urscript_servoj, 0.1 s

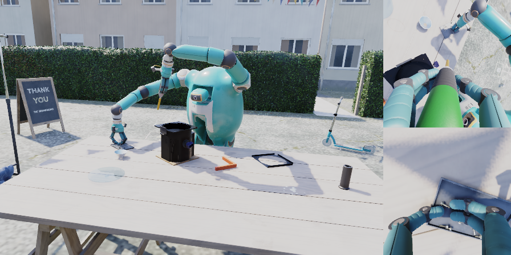R joints 56 53 -58 64 76 -76 -86, 522 -373 4, -1 0 -100, -26 96 0, 9, tips 0 -14 129, 12 13 130, -12 12 130. L joints 115 43 -80 79 -50 79 -67, 448 -33 400, -13 -38 -92, -58 -72 38, 26, tips 0 21 144, 12 -23 146, -12 -22 146. Torso joints 489. Base. Camera 1515 1065 587, -75 -61 -26, -64 77 3
servoj([0.9843, 0.9240, -1.0072, 1.1113, 1.3180, -1.3286, -1.4926]) # right
rq_move(237) # right
set_thumb([0.000, -0.014, 0.129]) # right
set_index([0.012, 0.013, 0.130]) # right
set_middle([-0.012, 0.012, 0.130]) # right
servoj([2.0022, 0.7429, -1.4025, 1.3770, -0.8718, 1.3830, -1.1663]) # left
rq_move(202) # left
set_thumb([0.000, 0.021, 0.144]) # left
set_index([0.012, -0.023, 0.146]) # left
set_middle([-0.012, -0.022, 0.146]) # left
set_torso([0.489])
set_base([0.000, 0.000, 0.0000])

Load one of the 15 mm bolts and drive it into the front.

servoj([0.9798, 0.9204, -1.0083, 1.1076, 1.3159, -1.3227, -1.4950]) # right
rq_move(236) # right
servoj([2.0034, 0.7416, -1.4021, 1.3733, -0.8705, 1.3861, -1.1673]) # left
rq_move(232) # left
set_thumb([0.000, 0.001, 0.136]) # left
set_index([0.012, -0.005, 0.140]) # left
set_middle([-0.012, -0.006, 0.140]) # left
